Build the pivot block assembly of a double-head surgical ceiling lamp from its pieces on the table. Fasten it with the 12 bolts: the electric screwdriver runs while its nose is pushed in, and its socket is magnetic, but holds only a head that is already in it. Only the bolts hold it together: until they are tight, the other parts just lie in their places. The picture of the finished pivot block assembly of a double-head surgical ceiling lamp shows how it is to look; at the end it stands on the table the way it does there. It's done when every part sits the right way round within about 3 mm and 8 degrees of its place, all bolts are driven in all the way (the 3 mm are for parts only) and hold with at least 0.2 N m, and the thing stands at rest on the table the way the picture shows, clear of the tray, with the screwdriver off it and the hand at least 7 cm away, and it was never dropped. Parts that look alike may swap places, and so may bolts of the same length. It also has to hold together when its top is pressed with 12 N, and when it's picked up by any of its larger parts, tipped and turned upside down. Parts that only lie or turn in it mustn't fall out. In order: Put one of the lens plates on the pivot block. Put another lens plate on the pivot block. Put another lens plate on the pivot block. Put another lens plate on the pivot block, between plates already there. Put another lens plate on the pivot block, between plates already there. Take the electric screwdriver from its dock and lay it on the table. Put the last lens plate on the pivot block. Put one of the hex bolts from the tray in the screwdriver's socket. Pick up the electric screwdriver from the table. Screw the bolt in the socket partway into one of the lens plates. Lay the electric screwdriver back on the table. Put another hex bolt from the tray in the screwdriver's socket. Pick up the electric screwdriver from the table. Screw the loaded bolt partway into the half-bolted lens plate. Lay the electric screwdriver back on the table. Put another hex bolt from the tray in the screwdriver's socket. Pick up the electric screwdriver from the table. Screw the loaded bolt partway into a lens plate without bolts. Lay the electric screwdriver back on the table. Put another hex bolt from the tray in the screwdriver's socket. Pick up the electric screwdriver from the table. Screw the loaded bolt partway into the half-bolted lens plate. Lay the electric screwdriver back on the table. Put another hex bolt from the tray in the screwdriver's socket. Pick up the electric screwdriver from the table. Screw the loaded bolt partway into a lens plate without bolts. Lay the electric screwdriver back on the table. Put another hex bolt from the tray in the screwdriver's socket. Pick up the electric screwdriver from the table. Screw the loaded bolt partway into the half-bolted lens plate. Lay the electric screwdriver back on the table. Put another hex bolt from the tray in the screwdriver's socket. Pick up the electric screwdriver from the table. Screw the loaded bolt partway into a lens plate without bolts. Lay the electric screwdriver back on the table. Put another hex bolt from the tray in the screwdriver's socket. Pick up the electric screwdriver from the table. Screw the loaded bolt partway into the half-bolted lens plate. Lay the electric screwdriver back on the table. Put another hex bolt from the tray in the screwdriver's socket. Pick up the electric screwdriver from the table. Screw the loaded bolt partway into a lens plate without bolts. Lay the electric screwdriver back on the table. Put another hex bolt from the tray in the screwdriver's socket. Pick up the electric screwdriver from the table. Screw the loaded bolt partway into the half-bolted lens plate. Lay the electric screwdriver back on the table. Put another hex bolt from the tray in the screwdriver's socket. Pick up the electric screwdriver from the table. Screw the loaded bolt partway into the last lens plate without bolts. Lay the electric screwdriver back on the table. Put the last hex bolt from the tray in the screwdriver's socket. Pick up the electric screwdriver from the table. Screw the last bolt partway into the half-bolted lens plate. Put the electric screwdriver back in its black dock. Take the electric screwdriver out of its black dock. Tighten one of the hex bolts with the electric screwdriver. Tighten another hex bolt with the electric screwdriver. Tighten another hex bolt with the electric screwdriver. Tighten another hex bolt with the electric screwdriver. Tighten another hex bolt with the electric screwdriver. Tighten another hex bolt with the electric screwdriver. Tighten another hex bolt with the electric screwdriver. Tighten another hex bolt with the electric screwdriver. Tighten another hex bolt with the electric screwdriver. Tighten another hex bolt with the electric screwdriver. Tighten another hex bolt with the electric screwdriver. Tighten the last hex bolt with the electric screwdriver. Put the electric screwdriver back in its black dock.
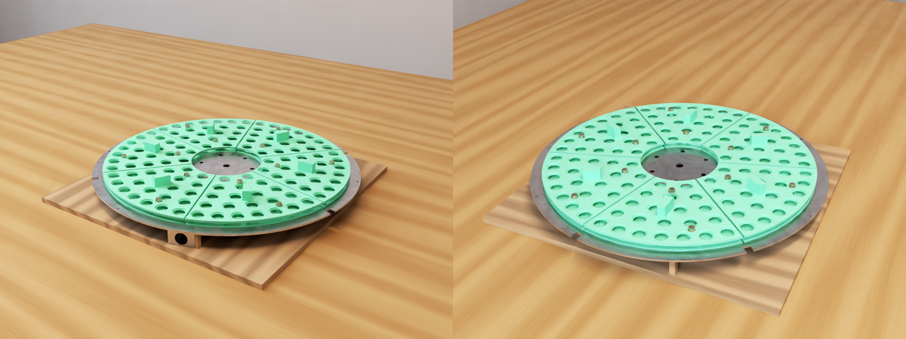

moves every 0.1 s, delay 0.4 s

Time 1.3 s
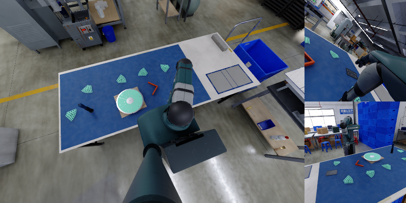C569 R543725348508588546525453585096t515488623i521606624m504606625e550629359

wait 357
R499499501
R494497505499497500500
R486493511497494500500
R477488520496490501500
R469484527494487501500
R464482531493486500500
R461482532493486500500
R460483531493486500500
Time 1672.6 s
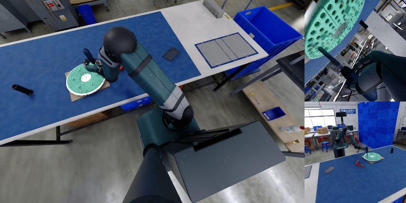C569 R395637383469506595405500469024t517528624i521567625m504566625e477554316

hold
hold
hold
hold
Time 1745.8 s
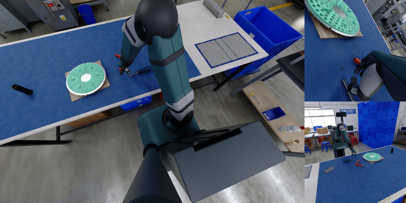C569 R451661374511599499430509571003t517534606i518560608m507543575e502537314

R501512500
hold
hold
hold
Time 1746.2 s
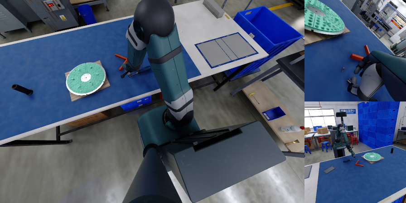C569 R452668374493600498447498585003t517534606i518560608m507543575e501540317

hold
hold
hold
hold
hold
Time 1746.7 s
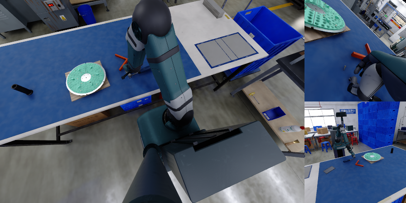C569 R452671374493600498448498585003t517534606i518560608m507543575e499541319

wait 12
R498500501500499499500t500492500i499508499
R490499503501495497500t499486500i498514499
R484499505502491496500
R483499505502491495500t499492501i499508500
R486499504501493496500t500497500
R492499502
hold
hold
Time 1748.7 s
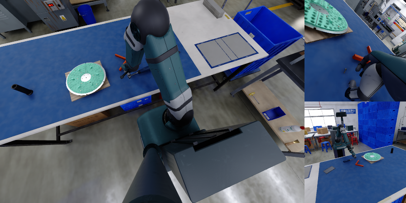C569 R449670376497600499442499581020t517522606i517572607m507543575e498542319

hold
hold
hold
hold
hold
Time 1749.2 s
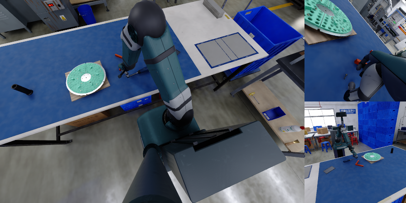C569 R445670377500600500437500578024t517520606i516574607m507543575e496543320

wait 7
R500497499t499492506i499509508
R500490497499499499500t499488514i499518518
R501485491495499496500t498481517i499515516
R502487480490497491500t500487512
R502494476488497489500i500503502
R501504481490498491500
R501512489494499495500t499498500
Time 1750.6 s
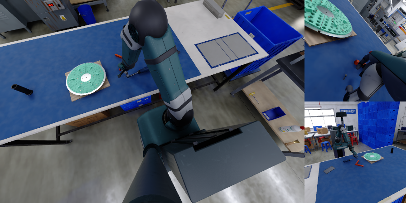C569 R445667376501600498437502577040t516511616i515588621m507543575e497542319

R500515495t499498500
R500513499
R502508502
R504504505500501500500
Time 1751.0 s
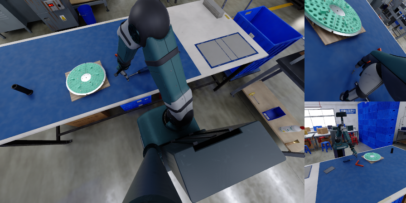C569 R446666367514598484435521573053t516501624i515594626m507543575e498540315

R505501506500502500500
R506500507500502500500
R507499506500502500500
R508499505500502500500
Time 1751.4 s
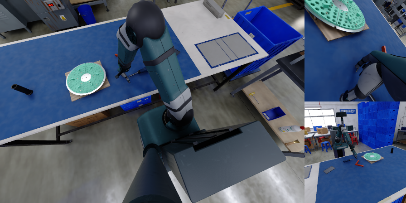C569 R447671367515597483436522573055t515499624i515594626m507543575e496542317

R509500503500502500500
R509500502500502500500
R509500500
R508499499500501500500
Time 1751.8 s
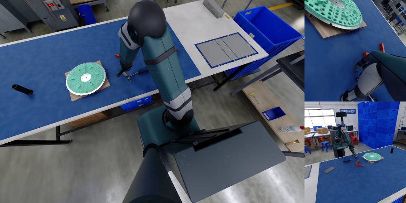C569 R450671369514597483438523575055t515499624i515594626m507543575e496542319

R505496499
R502492501501501501500
R500487503504500503500
R499488506508500506500t500505499i500494497
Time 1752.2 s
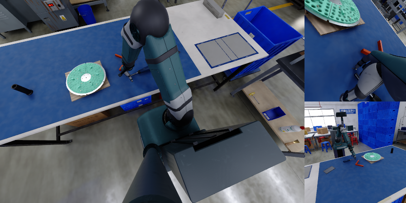C569 R453671370514597482440522577055t515499624i515594626m507543575e498542319

R497497510512501510500t500510493i500489489
R495507512513501510500t500513487i500488486
R495510511509501507500t501512484i501489485
R496508508t501511488i501490491
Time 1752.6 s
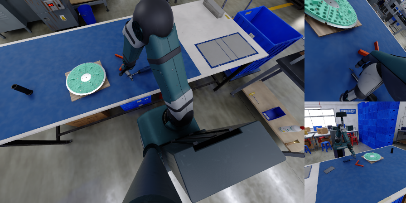C569 R454667371511598486440517578055t515499624i515594626m507543575e500540317

R498504504502500501500t502512493i502490496
Rt501510497i501491499
Rt501511499i501488500
Ri501489500
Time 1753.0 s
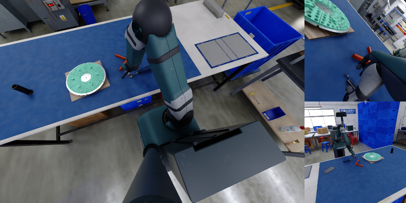C569 R451669375499600501440499580031t516514611i516578610m507543575e500541318

Ri501495500
Rt500505500i500496500
Rt500501500i500499499
Rt500498499i501494498m500500498
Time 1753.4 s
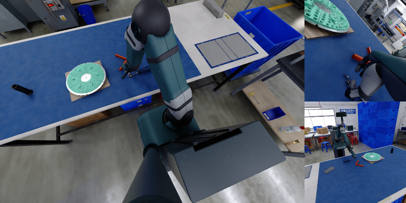C569 R451670376499600502439498580012t517527607i517565608m507543575e499542319

Rt501505496i502490495m500500497
Rt501512493i503486492m500500497
Ri502490494m500500497
Rt500498503i499508504m500500502
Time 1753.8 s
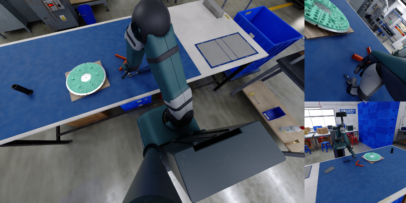C569 R451670376499600502439498580005t517532607i518560608m507543575e499542319

R498504499t499497503i498509505
R495510499500499500500
R493515498t500498502
R493516498500499500500
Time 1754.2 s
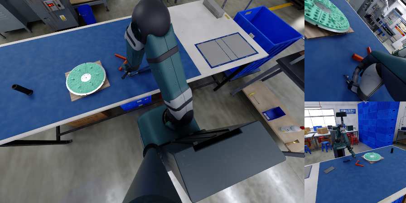C569 R451670376499600502439498580000t518538602i520550603m507543571e499542319

R495514498500499500500
R498511499
R500508500
R500506501
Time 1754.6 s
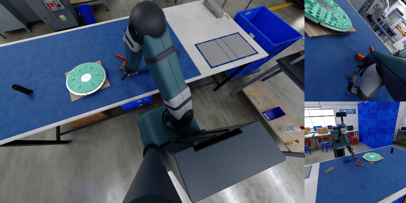C569 R449674376499600501439498579001t518535606i518559608m507543574e497544321

hold
R500503500
hold
Ri500501501
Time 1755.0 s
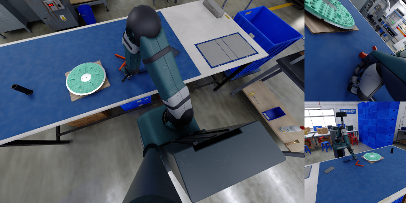C569 R448679376499600501438498578002t518535606i518559608m507543574e494547324

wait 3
Ri499502501
Rt500501500i500499500
Rt500504499i500497499m500500498
Rm500500497
Rm500500497
Rt500502499i500498499m500500497
R501501499i500498500m500500497
Rm500500497
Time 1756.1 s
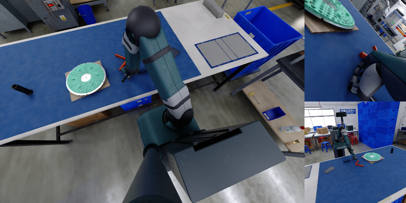C569 R448679376498600502438498578000t518536605i519558607m507543573e493548324

Rt500501500m500500497
Rt500501500i500499500m500500497
Rt500502500i500498500m500500497
Rm500500497
Rm500501498
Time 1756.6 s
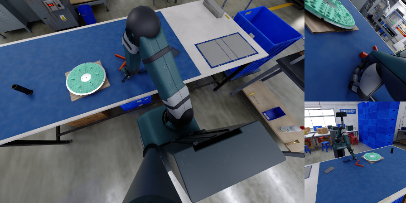C569 R448679376499600502438498578000t518539604i519555606m507543569e493548324

R500501500t500502500i500498500m500501498
hold
Rm500501499
hold
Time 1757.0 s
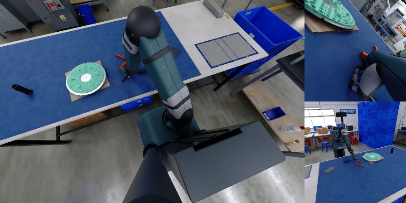C569 R448679376499600501438498578000t518540604i519554606m507543565e493548324

R501498499t500502499i500498499
R501495499
R500493500i500497499
R500493501
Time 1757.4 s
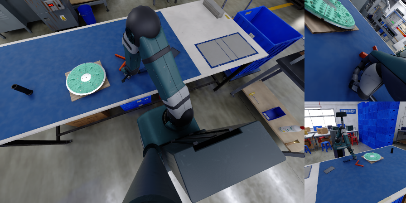C569 R448679376499600501438498578000t518540605i519554606m507544563e493548324

Rt500503499
R500498500
hold
hold
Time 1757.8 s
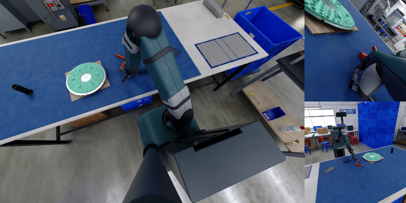C569 R448677375499600501438498578000t518540605i519554607m507545563e494547323

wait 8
Ri501497498
hold
R499499501500501501500
R498495504500503503500
R496492508500506506500
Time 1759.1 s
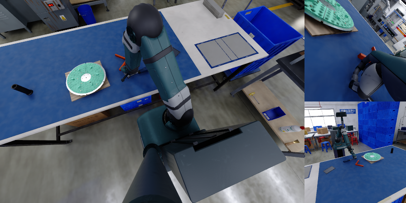C569 R448676375499600501438498578000t518540605i519554607m507545563e495546323

R494494514500509509500
R492499516500510511500
R493501513500509509500
R496500509500506507500
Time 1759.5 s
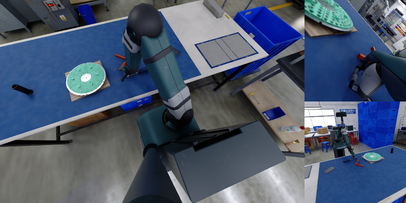C569 R448676376497600501439497580000t518541605i519554607m507545563e495546323

Rt501503499
hold
R500500500
hold
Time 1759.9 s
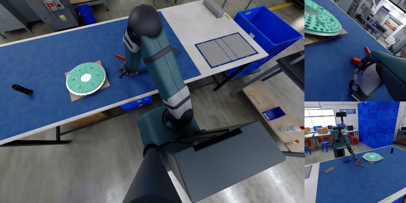C569 R444674382483599503453489587000t518541605i519554607m507545563e494548325

hold
hold
hold
hold
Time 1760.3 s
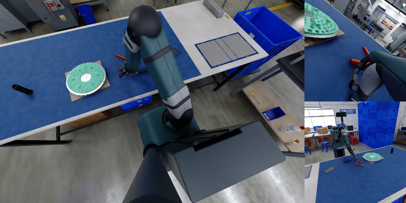C569 R444674383482598503454488588000t518541606i519554607m507545563e494548325

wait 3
R501501499498500499500t501505497i501494497
R502501497496501498500
R503501495494501497500t501506497
R503501492492501496500
R503502491491501495500
R503502492491502495500
R503502492491502495500
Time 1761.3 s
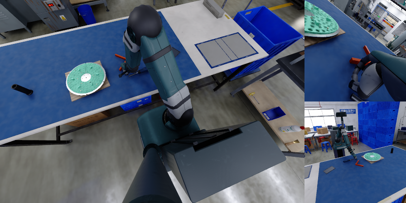C569 R444675382483599500455492589000t518541606i520553607m507545563e494548325

R503501492491501495500
R503502492492501495500
R504502493492501495500
R504503494493502495500
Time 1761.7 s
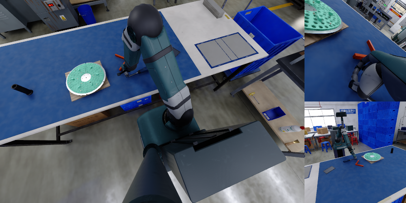C569 R446675378490599488457507590000t518541606i520553607m507545563e495547324

R504502497495502497500
R504502499497501498500
R504501500
R503501501
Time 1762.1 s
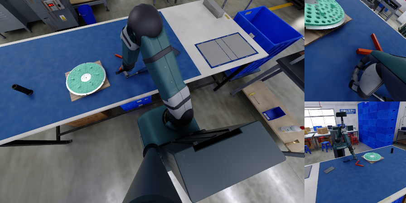C569 R447676374497597476459520589000t518541606i520553607m507545563e495547323

R502501501
Ri500494496
R501501501
R501500500504499502500
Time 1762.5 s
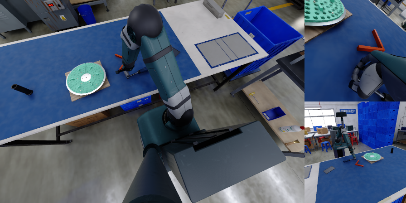C569 R449677373499596473461525589000t518541606i520553607m507545563e495547324

R501500500508499506500
R501500499512498508500
R501500499514497509500
R501500499515497509500
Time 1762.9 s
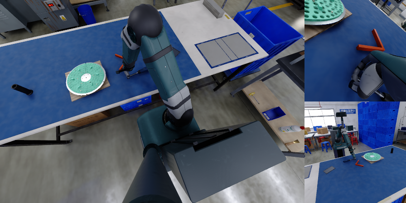C569 R449677374499596473461524589000t518541606i519553607m507545563e495547324

R502500499515497509500
R502500499514498509500
R501500498514498508500
R501501498511498506500
